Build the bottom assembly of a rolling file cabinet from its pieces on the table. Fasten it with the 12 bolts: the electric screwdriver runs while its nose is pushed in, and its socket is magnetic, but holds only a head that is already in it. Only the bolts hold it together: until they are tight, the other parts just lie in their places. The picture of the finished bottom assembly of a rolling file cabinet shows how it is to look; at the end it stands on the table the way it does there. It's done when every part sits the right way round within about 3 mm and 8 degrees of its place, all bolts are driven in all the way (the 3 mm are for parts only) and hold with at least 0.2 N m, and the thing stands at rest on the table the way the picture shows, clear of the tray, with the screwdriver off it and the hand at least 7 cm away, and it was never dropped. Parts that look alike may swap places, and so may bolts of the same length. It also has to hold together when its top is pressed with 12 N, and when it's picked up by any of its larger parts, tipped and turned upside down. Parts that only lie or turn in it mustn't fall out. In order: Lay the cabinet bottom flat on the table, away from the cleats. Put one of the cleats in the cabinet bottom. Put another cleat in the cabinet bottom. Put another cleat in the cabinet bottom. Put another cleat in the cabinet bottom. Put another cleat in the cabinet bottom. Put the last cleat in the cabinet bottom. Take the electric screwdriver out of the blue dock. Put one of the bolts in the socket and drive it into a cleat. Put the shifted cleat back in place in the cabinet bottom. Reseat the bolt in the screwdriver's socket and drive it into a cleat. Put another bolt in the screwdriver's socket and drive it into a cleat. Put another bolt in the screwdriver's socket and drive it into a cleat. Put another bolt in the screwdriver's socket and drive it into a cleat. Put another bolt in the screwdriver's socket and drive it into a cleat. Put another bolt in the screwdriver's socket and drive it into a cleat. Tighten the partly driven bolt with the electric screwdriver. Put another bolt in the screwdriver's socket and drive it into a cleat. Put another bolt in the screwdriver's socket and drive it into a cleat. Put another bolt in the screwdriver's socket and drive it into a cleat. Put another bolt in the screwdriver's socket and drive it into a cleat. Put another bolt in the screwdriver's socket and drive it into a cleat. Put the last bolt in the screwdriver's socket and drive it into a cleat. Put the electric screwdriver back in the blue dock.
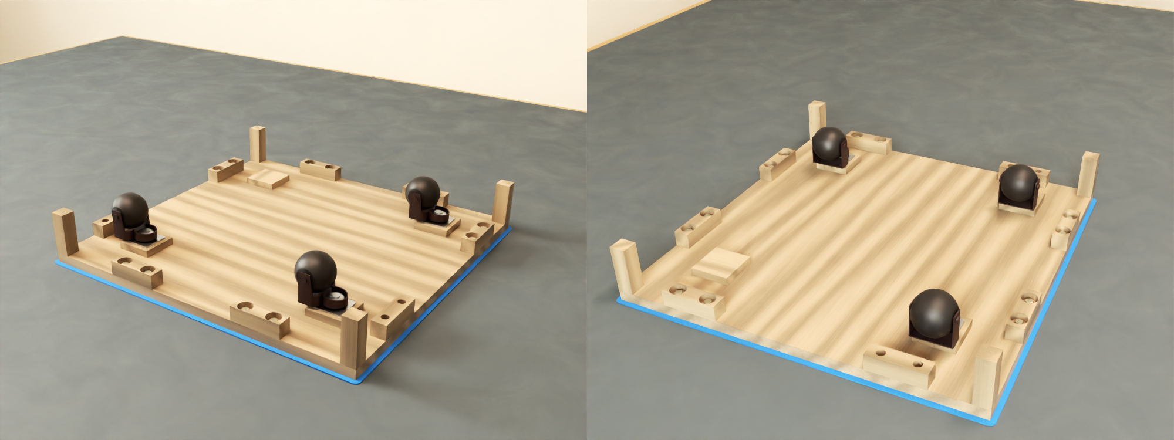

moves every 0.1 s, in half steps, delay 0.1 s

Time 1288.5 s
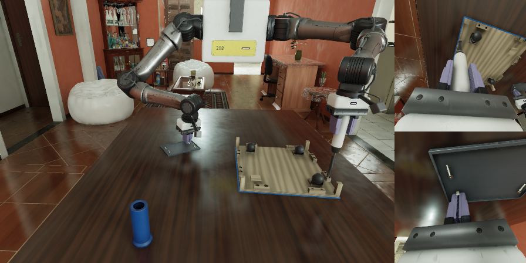C523 R492614492485597519418498443002e427558525 L614572420498600499400498500030e656502485

hold
hold
hold
hold
R500496500 L501498498
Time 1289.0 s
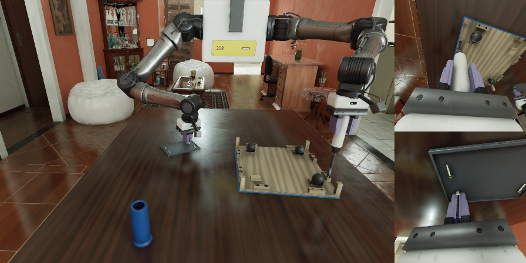C523 R492614492485597519418498444002e427558525 L614572420498600498400498501030e657502486

R500486500 L501502498
R498474499 L501504498
R500470500 L498504499
R502476501 L498502499
